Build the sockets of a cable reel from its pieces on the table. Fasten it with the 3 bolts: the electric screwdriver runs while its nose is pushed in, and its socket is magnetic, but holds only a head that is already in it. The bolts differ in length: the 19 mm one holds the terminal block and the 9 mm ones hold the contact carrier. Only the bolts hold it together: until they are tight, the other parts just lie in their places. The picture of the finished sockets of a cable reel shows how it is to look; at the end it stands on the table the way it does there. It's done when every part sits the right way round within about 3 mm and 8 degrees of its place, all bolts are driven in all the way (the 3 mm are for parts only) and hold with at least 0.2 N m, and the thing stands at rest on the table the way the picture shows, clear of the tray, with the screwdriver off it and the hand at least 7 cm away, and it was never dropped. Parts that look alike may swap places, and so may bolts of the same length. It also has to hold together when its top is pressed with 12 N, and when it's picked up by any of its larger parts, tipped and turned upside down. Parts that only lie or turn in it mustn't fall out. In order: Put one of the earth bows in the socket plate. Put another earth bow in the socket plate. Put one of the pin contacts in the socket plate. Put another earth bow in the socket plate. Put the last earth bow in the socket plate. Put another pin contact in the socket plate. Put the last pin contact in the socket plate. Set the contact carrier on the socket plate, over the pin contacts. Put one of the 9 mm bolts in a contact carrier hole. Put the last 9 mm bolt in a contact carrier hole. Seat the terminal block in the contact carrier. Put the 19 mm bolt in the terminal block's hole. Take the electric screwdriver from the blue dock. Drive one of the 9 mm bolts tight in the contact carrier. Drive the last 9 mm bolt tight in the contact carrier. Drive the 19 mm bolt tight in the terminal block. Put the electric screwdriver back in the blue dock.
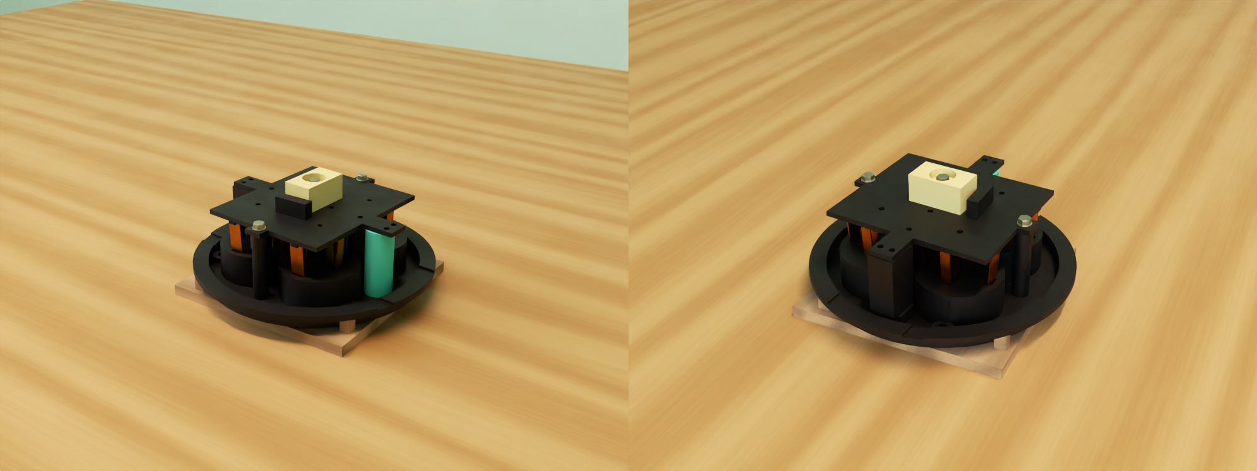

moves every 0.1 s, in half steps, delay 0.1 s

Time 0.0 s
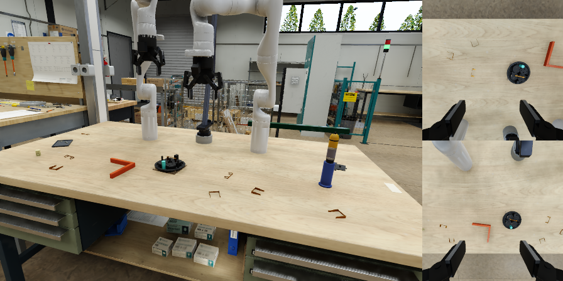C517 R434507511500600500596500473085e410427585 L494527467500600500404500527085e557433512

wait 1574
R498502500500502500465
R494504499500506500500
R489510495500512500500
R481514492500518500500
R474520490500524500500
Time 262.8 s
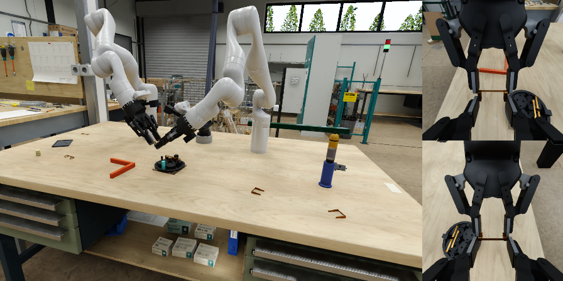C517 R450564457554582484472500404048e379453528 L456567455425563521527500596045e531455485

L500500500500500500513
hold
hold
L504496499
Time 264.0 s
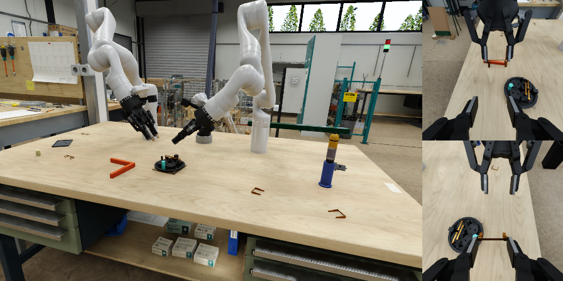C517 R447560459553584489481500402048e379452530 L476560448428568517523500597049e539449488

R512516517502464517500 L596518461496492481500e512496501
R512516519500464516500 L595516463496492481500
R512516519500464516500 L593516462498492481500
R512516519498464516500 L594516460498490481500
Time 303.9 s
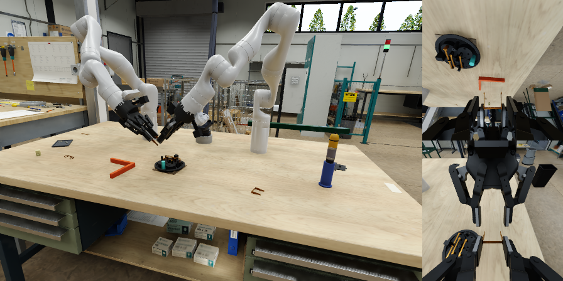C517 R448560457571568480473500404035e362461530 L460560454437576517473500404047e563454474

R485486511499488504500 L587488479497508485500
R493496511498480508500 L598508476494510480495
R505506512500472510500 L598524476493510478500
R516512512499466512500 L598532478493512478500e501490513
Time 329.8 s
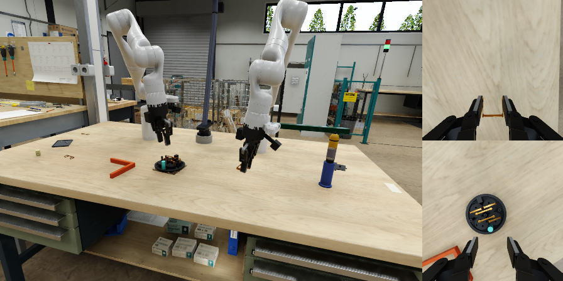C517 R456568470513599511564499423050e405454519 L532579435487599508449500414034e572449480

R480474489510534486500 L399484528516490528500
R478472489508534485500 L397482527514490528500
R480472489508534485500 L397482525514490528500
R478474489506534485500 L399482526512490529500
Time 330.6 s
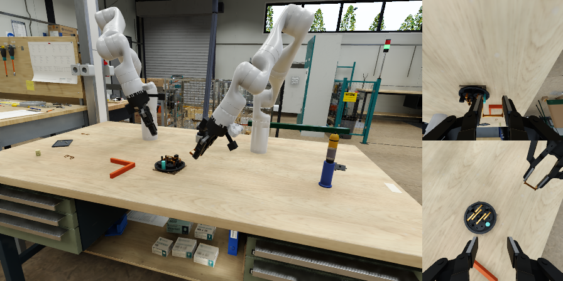C517 R447557465539592507519500402050e390451526 L490572446449583522461500408034e575457472

R480470487502534484500 L401484526512488529500
R477468486500534484500 L408484524510490527500
R478472489498534483500 L419484520509492525500e505538468
R487480487497532485500 L432488519505492522500
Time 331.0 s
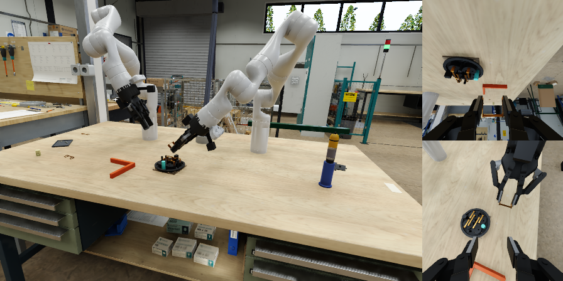C517 R443551462550587497494500400050e384448533 L469569451433570523468501405034e576464465

R495494486497528487500 L443492515504494517500
R507512487498520489500 L461494509503496513500
R517524488 L476494505502496509500
R520530492499504498500 L489498504
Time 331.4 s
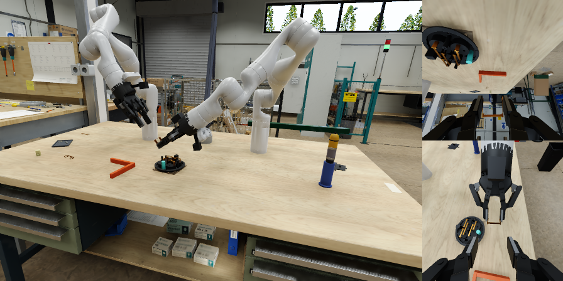C517 R441549459556582485474500403050e380446538 L458566454424561523472501404034e577470460

R514522495
R506510499500500500500 L500500500
R504504501
hold
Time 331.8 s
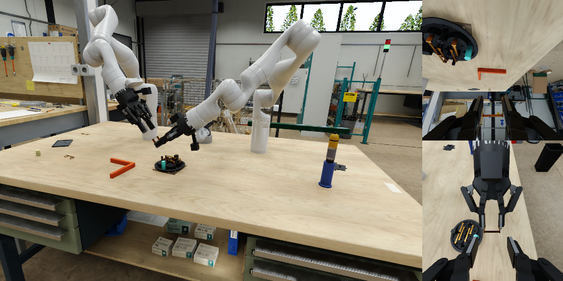C517 R444553458556581484473500404050e380448535 L456566455422559522473501404034e577472459

hold
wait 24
R502502499
R507510497
R515520495501500502500
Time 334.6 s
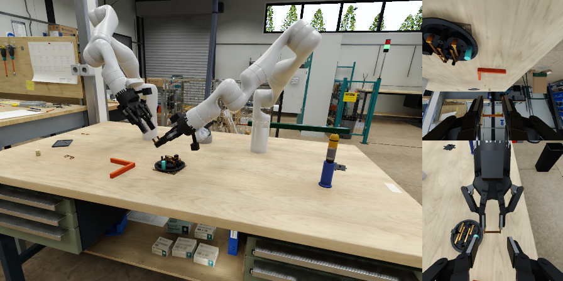C517 R445554458556581484473500404050e380448535 L456566455422559522473500404034e577472459

R520528494
R522526493501500502500
R514522495501500502500
R513512499501500502500
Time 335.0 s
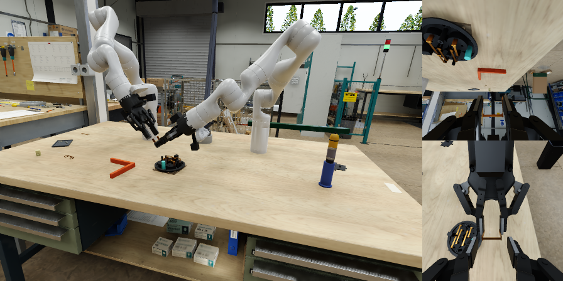C517 R449559457555582485473501404050e382450531 L456566455422559522473500404034e577471459

R504506499
hold
hold
R500500500500500500460
R500500500500500500460
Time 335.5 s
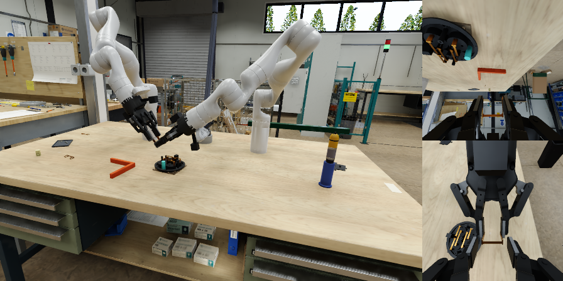C517 R450560457554583486473501404050e384450529 L456566455422559522473500404034e577471459

R500500500500500500460
R498500500500500500490
R498500500500500500490
R500500500500500500490
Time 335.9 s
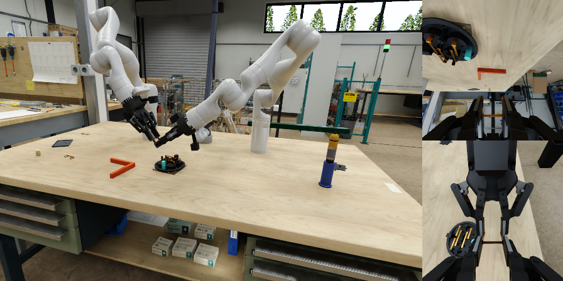C517 R450560457554583486473501404035e384450529 L456566455422559522473501404034e577472459

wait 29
L500500500500500500515
L500500500500500500513
hold
hold
hold
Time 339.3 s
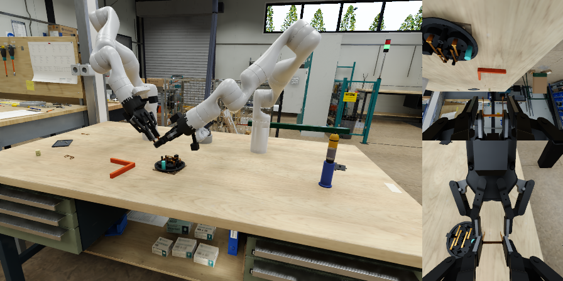C517 R450560457554583486473501404035e384450529 L456566455422559522473501404049e577471459

L507496497
R498498500 L515490495
R496492501 L529478490
R489484502 L542470489
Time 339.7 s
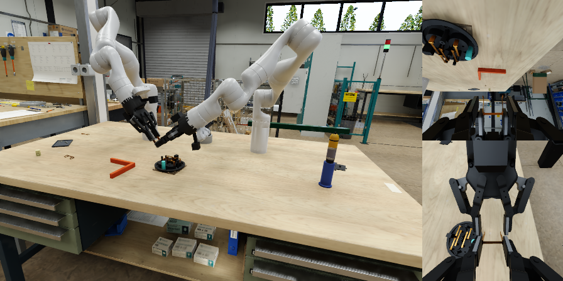C517 R450560457554583486473501404035e384450529 L458565454422559522473500404047e579471460

R486480505500494500500 L564468488499502498500
R486480509501488502500 L582470491499502494500
R491490512503480503500 L596478496498500489500
R501502515505472505500 L600488501497500487500
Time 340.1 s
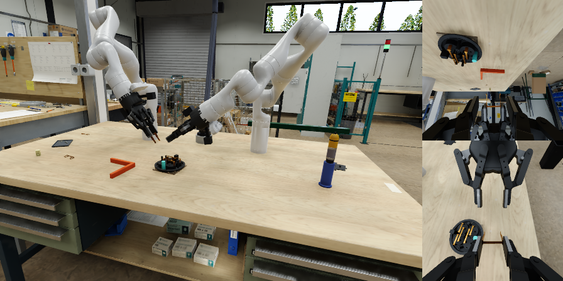C517 R447557458554583488477501403035e383449531 L470559452424561522473500404047e587464466

R506516518505466505500 L602494504497500485500
R508516518504464507500 L600494501497502485500
R508518518504462507500 L596494502495502485500
R510518519504462507500 L596496504495500485500e514460555
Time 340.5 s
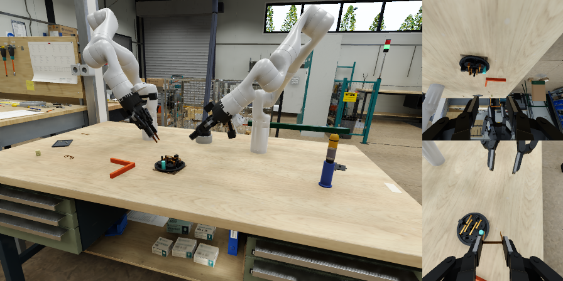C517 R447558461552585502499503400035e383454525 L491557452430568520473500404047e595454478

R510518519504462507500 L587496506497500485500
R508516516503462507500 L580498502497502487500
R508514516502462509500 L565500503498502489500
R506514518502464509500 L551502502500500492500
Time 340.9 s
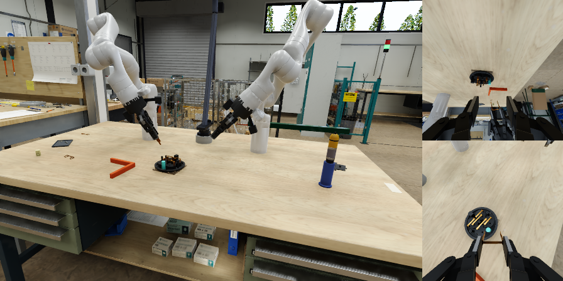C517 R449561465545587518526506404035e387459517 L510556453437576517473500404047e598447489

R506516518502464509500 L534500502499500494500
R506516518500464508500 L520500501
R508516516500462508500 L510500500
R507516516500462508500
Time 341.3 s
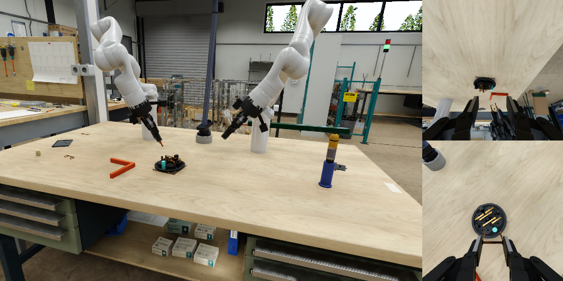C517 R450565468534590529550509414035e393464512 L518556453440578517473500404047e599445493

R505518515500462508500
R507516516498464508500
R507512514496464507500
R505516515498464508500
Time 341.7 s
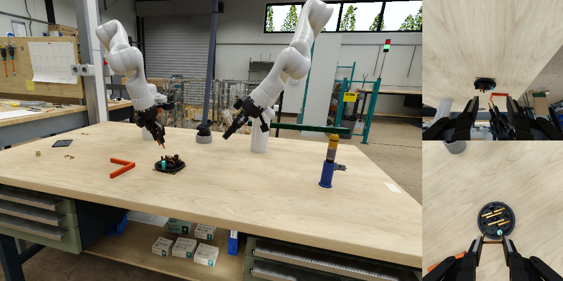C517 R451568472520591536571511430035e399468507 L518556453440578517473500404047e600445493

R505520515498466508500
R507524516497470505500
R506532510497478503500
R503538505500488502500
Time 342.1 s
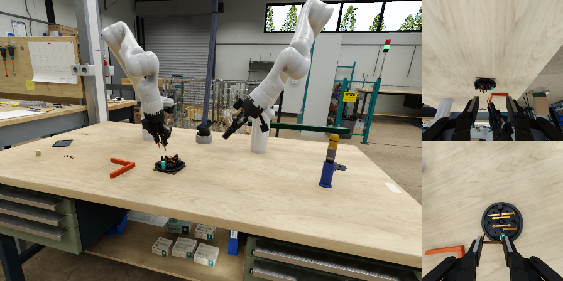C517 R452572475507593537585514449035e406469505 L518556453440578517473500404047e600445493

R501534502500494502500
R502522500
hold
hold
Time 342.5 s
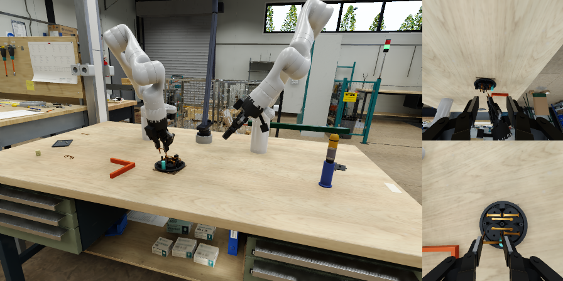C517 R453578475504593537588515455035e408472503 L518556453440578517473500404047e600445493

hold
hold
R500500500
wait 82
R500506500
R498514500
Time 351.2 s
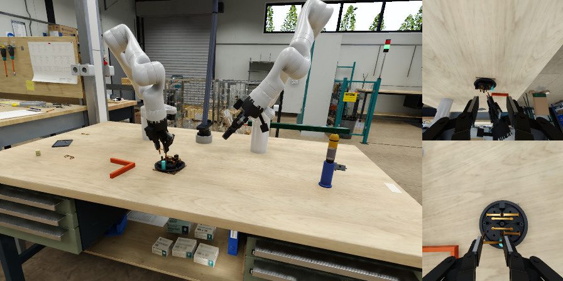C517 R453579475504593537588515454035e407472503 L518556453440578517473500404047e600445493

R498522501
R500526500500500498500
R500524500
R498520500
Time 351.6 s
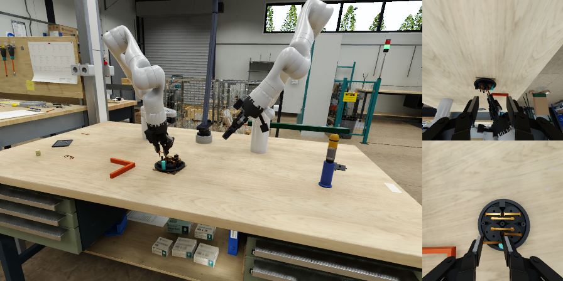C517 R453583475504593537588514455035e407474502 L518556453440578517473500404047e600445493

R500512498
R500508500
R500504500
R499502498
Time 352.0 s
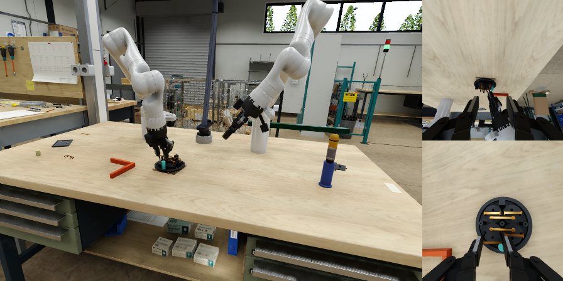C517 R453586475504593537588514455035e407476501 L518556453440578517473500404047e600445493

hold
R499502498
R500502500498502500500
R501502502494502499500
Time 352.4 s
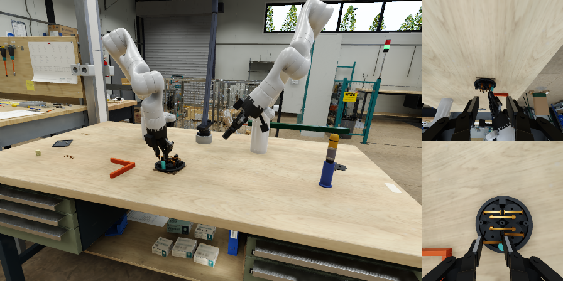C517 R452586475504593537588514455035e407476501 L518556453440578517473500404047e600445493

R499502504489502495500
R499502506485502492500
R499502506483500492500
R499500506482496496500
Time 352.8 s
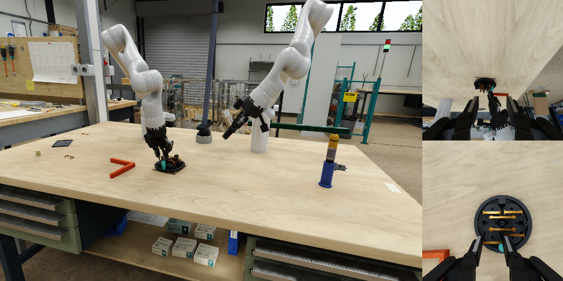C517 R452587476508595530588508452035e404471504 L518556453440578517473500404047e600445493

R500502508477498501500
R500502510472502504500e518442547
R500500508478502505500
hold
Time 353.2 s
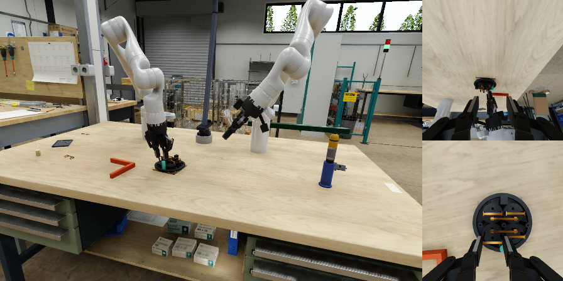C517 R452588477507599515588501452035e404462512 L518556453440578517473500404047e600445493

hold
hold
hold
hold
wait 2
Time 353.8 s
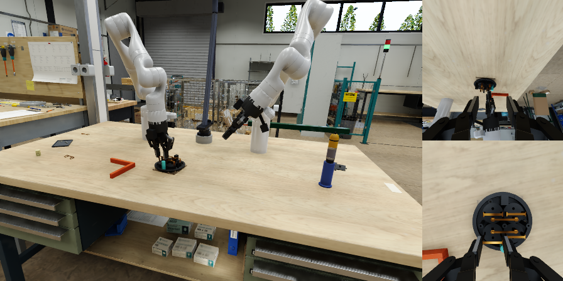C517 R452587478506599511588500452035e405459514 L518556453440578517473500404047e600445493

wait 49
R500502502496500501500
R501504502491500504500
R503506505488500507500
R503506505488500509500
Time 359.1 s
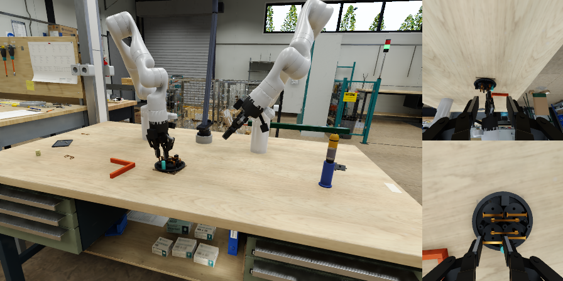C517 R452588478504600506588499452035e406458515 L518556453440578517473500404047e600445493

R503504505488500505500
R501500502493500503514
R501500502498500501508
hold
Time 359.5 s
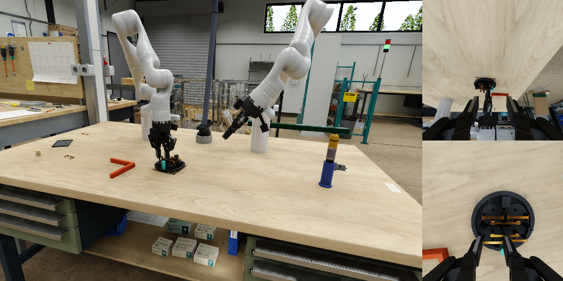C517 R453589479501600500588500452038e411455518 L518556453440578517473500404047e600445493

hold
hold
hold
R500496498
R500486500
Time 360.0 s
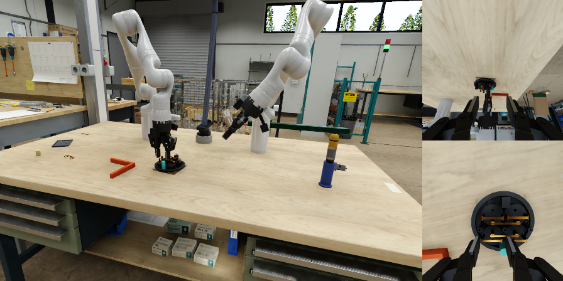C517 R453589479500600500588500452044e412454519 L518556453440578517473500404047e600445493

R498472500500500500517
R493452503500504500500
R483448504500512500500
R468460507500526500500
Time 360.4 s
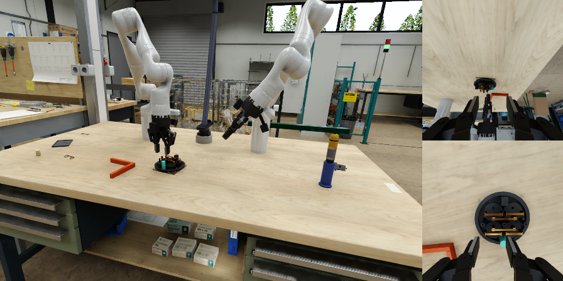C517 R452581479500600500587499450055e410452522 L518556453440578517473500404047e600445493

R454484512502534500500
R446496510500538500500
R449498508500538500500
R449500508500540500500
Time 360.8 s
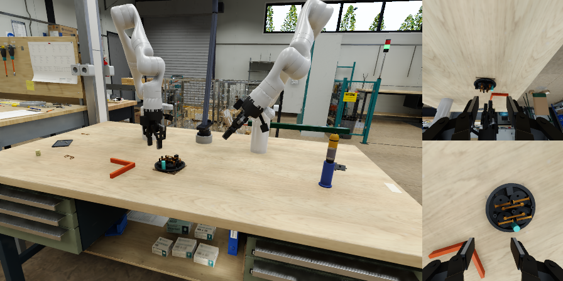C517 R443578481500600499572499431061e407447528 L518556453440578517473500404047e600445493

R449500508500540500500
R449500508500540500500
R449500508500538500500
R451500509500538500500
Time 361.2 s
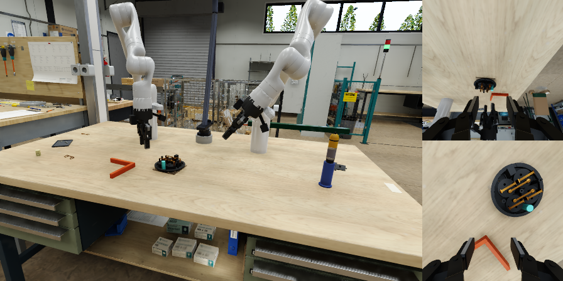C517 R432578483500600499549500413061e404444532 L518556453440578517473500404047e600445493

R453502509500538500500
R452502511500538500500
R451502509500538500500
R451502509502538500500
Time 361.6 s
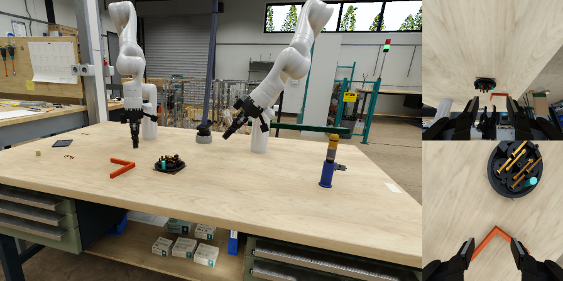C517 R422578485500600499523499403061e402442536 L518556453440578517473500404047e600445493

R453502509500538500500
R451502509500540500500
R449502508500540500500
R449502506500538500500
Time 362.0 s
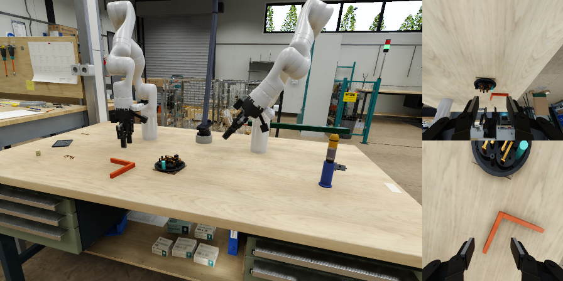C517 R412579487500600500494500400061e399441539 L518556453440578517473500404047e600445493

R449502506500538500500
R449502508500538500500
R449500508500538500500
R447502508500538500500
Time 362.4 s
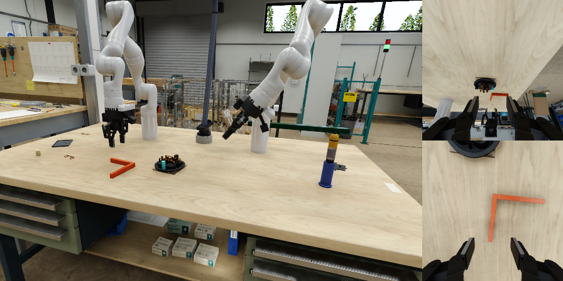C517 R401579488500600500467500406061e397440540 L518556453440578517473500404047e600445493

R449502506500538500500
R449502508500538500500
R449500508500538500500
R450500513500540500500
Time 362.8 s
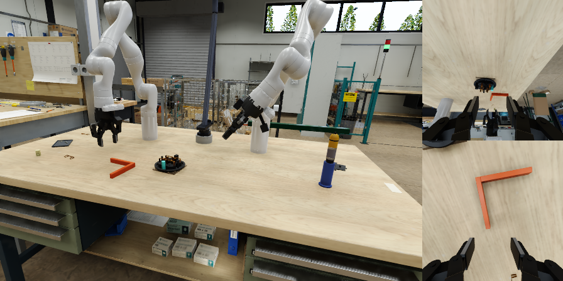C517 R390579490500600500442500419061e394440542 L518556453440578517473500404047e600445493

R450500511500538500500
R450502511502538500500
R451502509500538500500
R451502509500538500500
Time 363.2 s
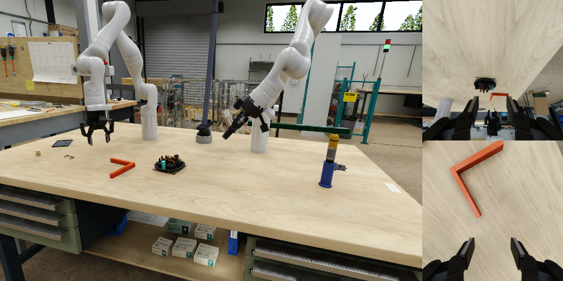C517 R380579492500600500422500438061e392440542 L518556453440578517473500404047e600445493

R449500508500538500500
R451500507500538500500
R449500508500540500500
R449500508500538500500
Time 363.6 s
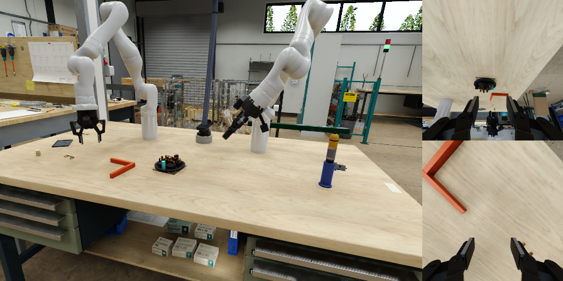C517 R369579494500600500407500463061e389440542 L518556453440578517473500404047e600445493

R449500508500538500500e496506491
R451502507500538502500
R451502507500538500500
R449504508502538500500
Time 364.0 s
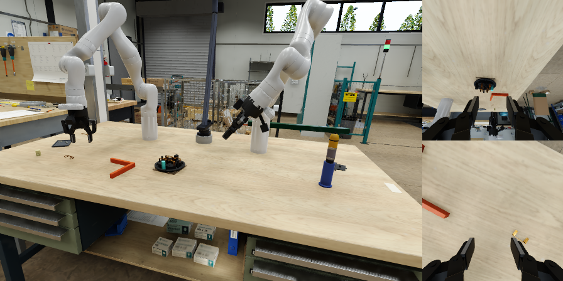C517 R359580496500600500400500490061e388442541 L518556453440578517473500404047e600445493

R446502510502540500500
R451502507500538500500
R449500508500538502500
R451502509500538500500
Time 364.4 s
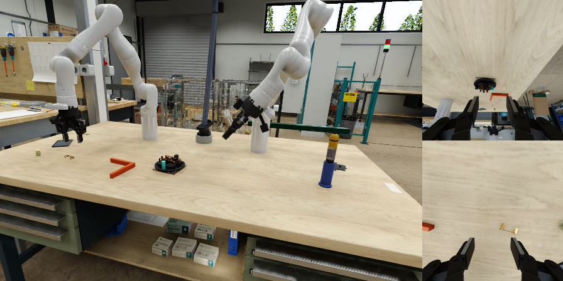C517 R348580497500600500402500519061e384444539 L518556453440578517473500404047e600445493

R455510508500536500500
R459526507500532500500
R472544506500524500500
R483550504500514500500
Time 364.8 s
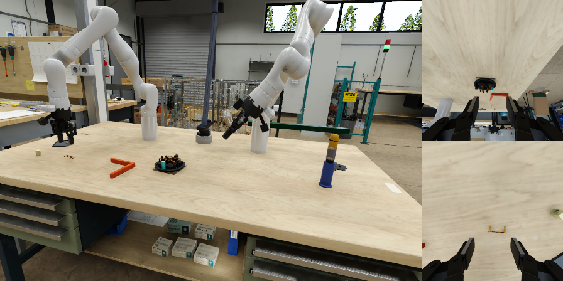C517 R339584499501600500409500542061e380447536 L518556453440578517473500404047e600445493

R493544503500506502500
R498530500
R500518500
R500506500
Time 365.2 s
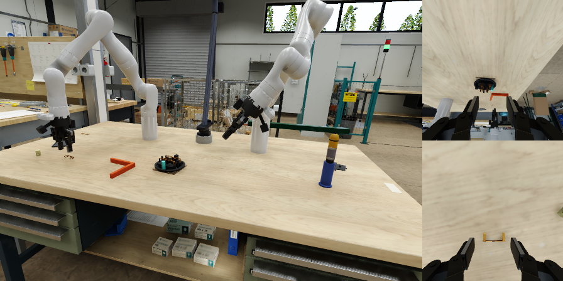C517 R338592499500600500411500546061e376451532 L518556453440578517473500404047e600445493

hold
hold
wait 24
R500504500
R498514501
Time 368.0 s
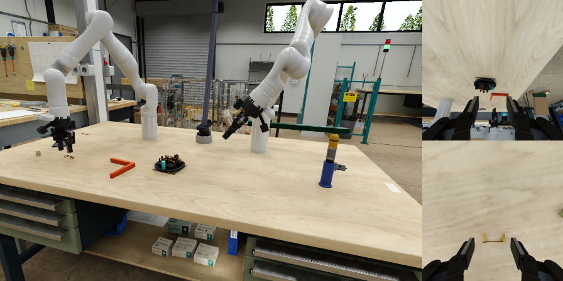C517 R338592499500600500411500546061e376452531 L518556453440578517473500404047e600445493

R497526503
R497534503
R498532500
R500524500
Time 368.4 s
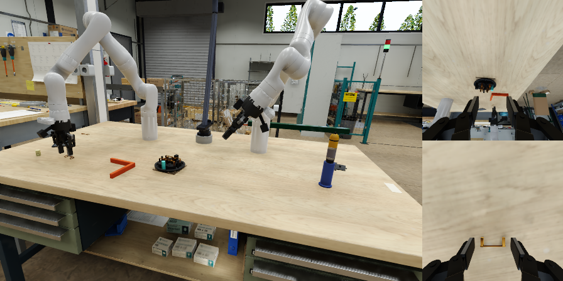C517 R337597500500600500411500546061e374454530 L518556453440578517473500404047e600445493

R500514500
R498506500500500500500
hold
hold
